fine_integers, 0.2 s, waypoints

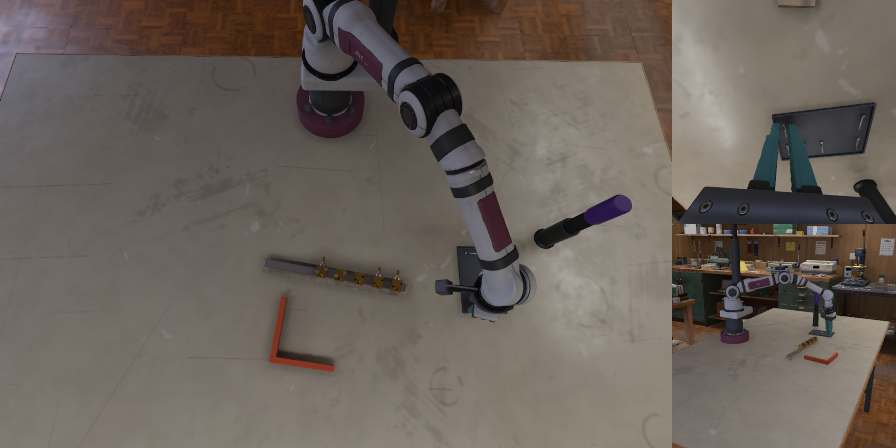R 495 309 26, 4 17 -98, -97 24 0, 12. Camera 559 9 781, -30 1 -95, -1 100 1
49483,30880,2604,-18485,23640,1661,1198

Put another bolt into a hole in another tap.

49484,30879,2003,-18533,23607,1705,1198
